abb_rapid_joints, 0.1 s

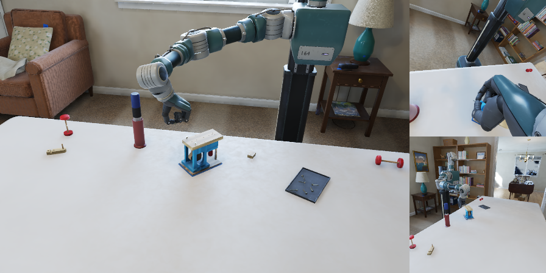R joints 74 58 -70 50 97 -115 -137, 487 -477 124, 2 -12 -99, -68 73 -11, 0, tips 18 39 106, 19 52 108, 7 43 71, -10 41 63, -21 40 57. Torso joints 648. Base. Camera 1442 -235 662, -85 -12 -51, -15 99 1
MoveAbsJ [73.8,57.9,-70.3,49.8,96.8,-115.1,-137.3], vmax, fine, tool0;
g_MoveTo 0.0;
Set_thumb [17.7,39.1,106.0];
Set_index [19.0,52.1,108.3];
Set_middle [6.6,43.4,70.9];
Set_ring [-9.6,41.0,63.1];
Set_little [-21.3,40.0,57.1];
Set_torso [647.9];
Set_base [0.0,0.0,0.0];

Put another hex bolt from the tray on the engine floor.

MoveAbsJ [72.8,58.3,-67.6,53.8,101.5,-113.5,-120.9], vmax, fine, tool0;
Set_thumb [17.8,40.1,105.4];
Set_index [19.0,51.1,107.9];
Set_middle [6.6,43.5,70.3];
Set_ring [-9.6,40.9,62.3];
Set_little [-21.2,40.0,57.2];
Set_base [0.0,0.1,0.0];
